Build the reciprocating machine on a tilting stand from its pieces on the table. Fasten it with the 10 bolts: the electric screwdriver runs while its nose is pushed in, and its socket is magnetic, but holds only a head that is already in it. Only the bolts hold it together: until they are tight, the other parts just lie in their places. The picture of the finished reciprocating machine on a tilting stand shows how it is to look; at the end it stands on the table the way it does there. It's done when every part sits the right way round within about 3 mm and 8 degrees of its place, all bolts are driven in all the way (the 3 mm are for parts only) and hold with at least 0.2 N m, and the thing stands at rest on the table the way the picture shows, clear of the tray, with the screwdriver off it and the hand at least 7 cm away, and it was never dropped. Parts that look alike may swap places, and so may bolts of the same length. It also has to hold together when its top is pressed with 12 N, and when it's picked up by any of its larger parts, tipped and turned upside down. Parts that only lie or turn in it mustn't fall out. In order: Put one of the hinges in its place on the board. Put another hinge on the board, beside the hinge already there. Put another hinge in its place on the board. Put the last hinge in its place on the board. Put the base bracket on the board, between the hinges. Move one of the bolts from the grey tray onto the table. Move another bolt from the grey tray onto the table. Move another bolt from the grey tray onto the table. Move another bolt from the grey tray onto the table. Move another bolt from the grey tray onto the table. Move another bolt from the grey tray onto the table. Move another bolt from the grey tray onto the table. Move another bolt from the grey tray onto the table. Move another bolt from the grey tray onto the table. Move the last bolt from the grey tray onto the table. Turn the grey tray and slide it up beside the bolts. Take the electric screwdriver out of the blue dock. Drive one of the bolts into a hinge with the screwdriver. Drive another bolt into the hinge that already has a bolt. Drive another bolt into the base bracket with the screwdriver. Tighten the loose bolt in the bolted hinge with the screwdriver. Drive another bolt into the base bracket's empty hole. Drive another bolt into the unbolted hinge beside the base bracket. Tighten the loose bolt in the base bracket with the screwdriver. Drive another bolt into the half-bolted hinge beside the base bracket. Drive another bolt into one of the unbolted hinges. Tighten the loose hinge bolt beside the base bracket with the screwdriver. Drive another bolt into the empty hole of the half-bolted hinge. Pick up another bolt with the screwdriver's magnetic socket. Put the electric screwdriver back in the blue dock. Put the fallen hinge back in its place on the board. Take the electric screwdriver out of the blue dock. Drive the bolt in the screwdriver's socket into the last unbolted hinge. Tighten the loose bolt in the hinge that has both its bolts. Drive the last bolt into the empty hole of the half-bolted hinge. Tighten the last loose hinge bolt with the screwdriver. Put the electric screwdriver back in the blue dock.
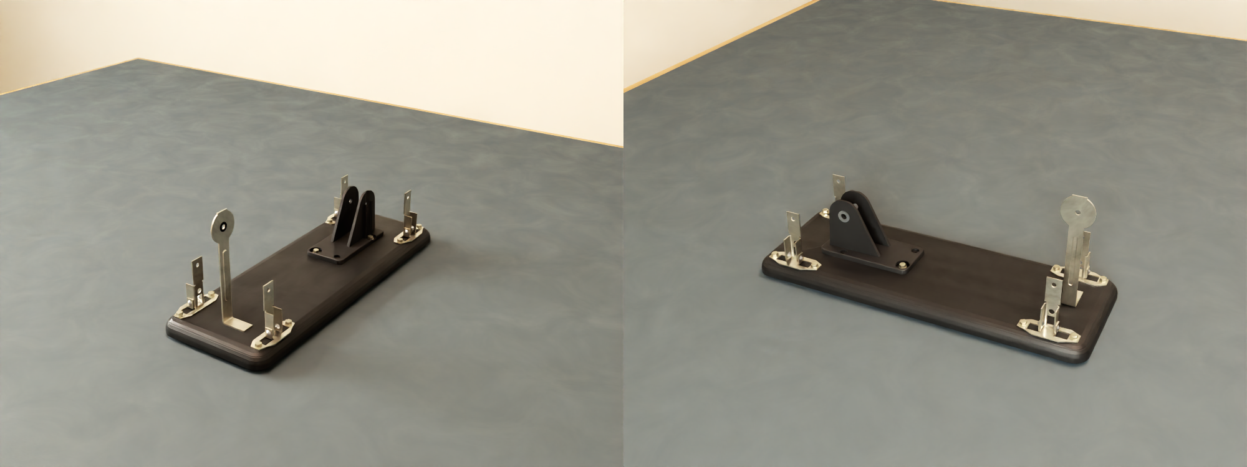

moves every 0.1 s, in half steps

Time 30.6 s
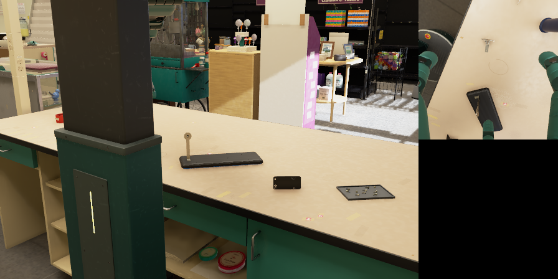C517 R427571643500600500561500579148t500416653i573542653m427542653e453499595

hold
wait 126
R501500503502498501500
R506504508504496501500
R512506515508492501500
R517508523515488501500e510518497
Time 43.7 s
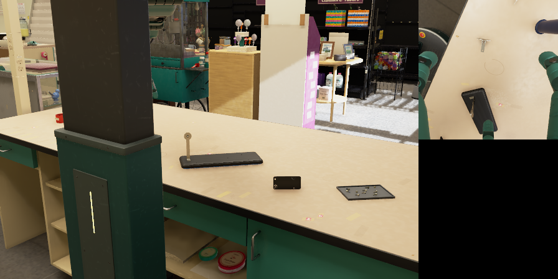C517 R429572646499600504557497582148t500416653i573542653m427542653e454500595

R523510530518484502500e512528496
R528514535521480501500e515530495
R533512539523476500500
R538512541527474501500
R544510543530470500500
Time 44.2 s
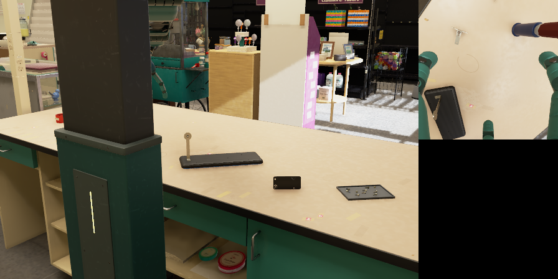C517 R437575657494597525539479589148t500416653i573542653m427542653e458508593

R549510541531464496500
R554506540532462494500
R558506533531458492500
R561504526530456487500
R564502516529454485500
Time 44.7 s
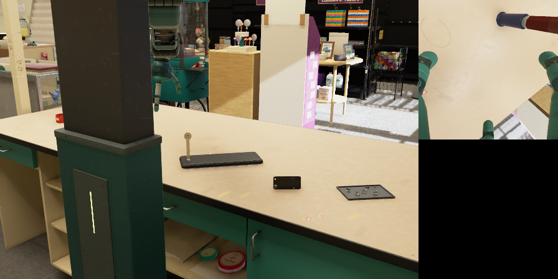C517 R452576666487587548502452588148t500416653i573542653m427542653e466520589

R569502508526452482500
R573500496523452478500
R576500484519450475500
R578502470514452471500
R585502458509454469500
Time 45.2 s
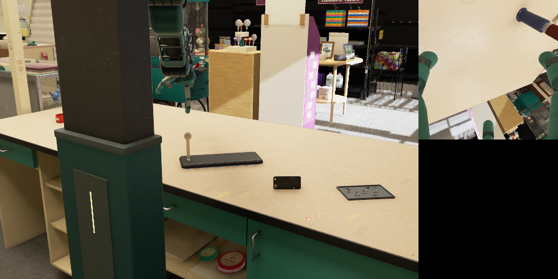C517 R473576663481581555454443568148t500416653i573542653m427542653e474534580

R594504444503458467500
R609508426497464465500
R628514403492472463500
R645518379487482464500
R654522357482496466500
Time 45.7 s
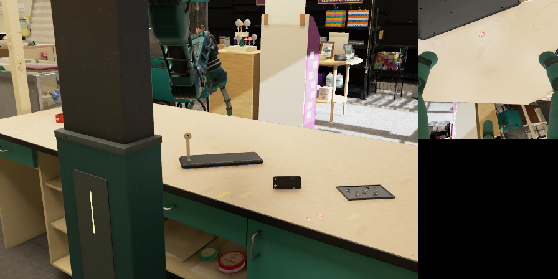C517 R507579638494588547423466554148t500416653i573542653m427542653e483549564

R654524336479508469500
R643522317478518473500
R623518308476524477500
R596514307477526481500
R571508313478526484500
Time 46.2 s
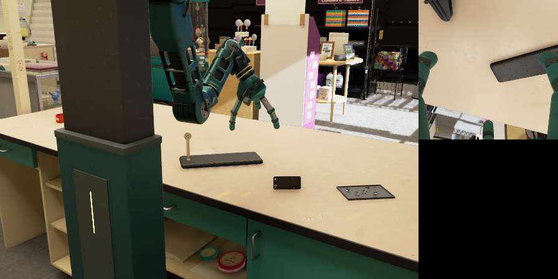C517 R541584588520594527429494571148t500416653i573542653m427542653e487561539

R548502324477526488500
R527498340478526490500
R512496358479524493500
R501494377480520495500
R496494399484516497500
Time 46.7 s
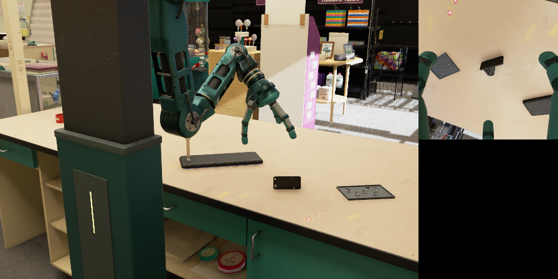C517 R546583548530595506445512583148t500416653i573542653m427542653e481566522

R493494419488514498500
R492494440490512499500
R493496461494508500500
R496498482496504501500
hold
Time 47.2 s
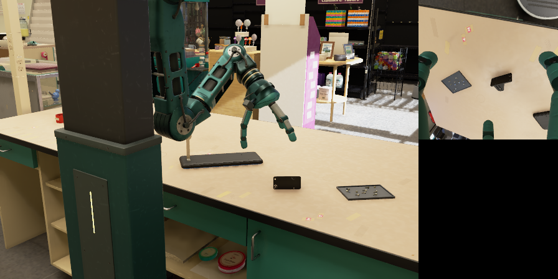C517 R544581536531595498452518586148t500416653i573542653m427542653e477566517

hold
hold
hold
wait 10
B499500500
B491500500
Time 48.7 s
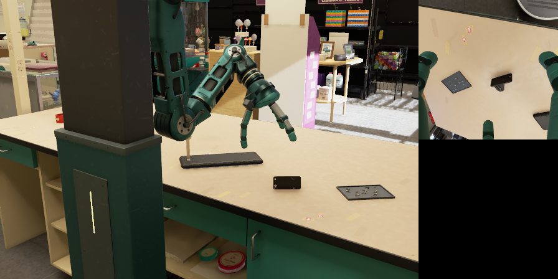C517 R544581536531595497452518586148t500416653i573542653m427542653e477566517

B482500500
B479500500
B487500500
R498500499 B496500503
R504504512500498500500 B500500508
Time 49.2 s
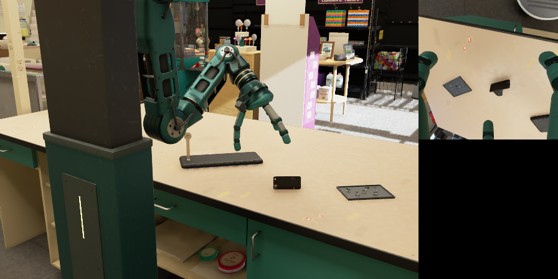C517 R539581529531595498452518586148t500416653i573542653m427542653e472566511

R503504520499496502500 B501500515
R494502517500496500500 B501500522
R487498512500494500500 B500500529
R485498512500494500500 B499500536
R488498515500494500500 B500500542
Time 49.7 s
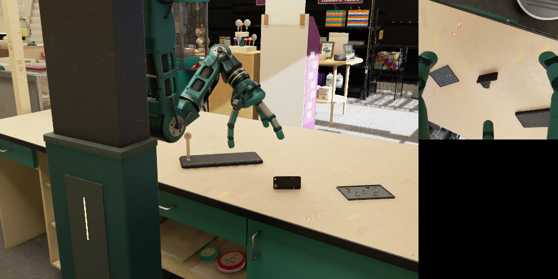C517 R534581541531595502440518578148t500416653i573542653m427542653e470566513

R491500518500494500500 B500500548
R493502519500494500500 B500500553
R491502514500494500500 B500500558
R488500511500494500500 B500500563
R487498508 B500500568
